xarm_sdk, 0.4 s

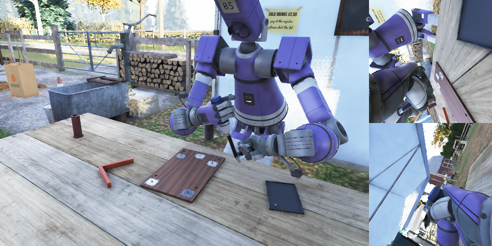R 477 132 291, -56 74 38, 82 57 8, 0, tips 35 65 102, 20 38 68, 6 36 68, -10 33 62. L 490 137 101, 38 -81 -46, 92 38 9, 0, tips 20 -42 106, 20 -53 107, 6 -45 63, -10 -43 56. Base. Camera 1186 430 498, -77 -54 -35, -58 82 0
right.set_servo_cartesian([476.5, 132.1, 290.6, 12.1, -67.0, -66.1])
right.set_gripper_position(0)
right.move_thumb(34.7, 64.5, 102.3)
right.move_index(20.0, 37.5, 68.3)
right.move_middle(5.7, 36.5, 67.8)
right.move_ring(-9.7, 33.2, 62.1)
left.set_servo_cartesian([489.6, 137.2, 101.2, 169.1, 62.1, 102.7])
left.set_gripper_position(0)
left.move_thumb(19.5, -42.1, 105.9)
left.move_index(19.7, -52.9, 107.1)
left.move_middle(6.3, -45.1, 62.8)
left.move_ring(-10.1, -43.1, 55.8)
base.move(0.0, 0.0, 0.0)

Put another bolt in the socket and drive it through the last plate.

right.set_servo_cartesian([475.3, 133.5, 288.6, 10.0, -65.9, -63.9])
right.move_thumb(33.7, 68.1, 100.2)
right.move_index(21.0, 44.7, 56.4)
right.move_middle(4.7, 43.5, 57.8)
right.move_ring(-9.7, 44.2, 54.1)
left.set_servo_cartesian([488.1, 140.1, 100.1, 168.7, 62.2, 102.3])
left.move_thumb(18.2, -46.3, 103.2)
left.move_index(20.1, -48.2, 104.9)
left.move_middle(6.3, -45.1, 63.5)
left.move_ring(-10.1, -43.0, 56.0)
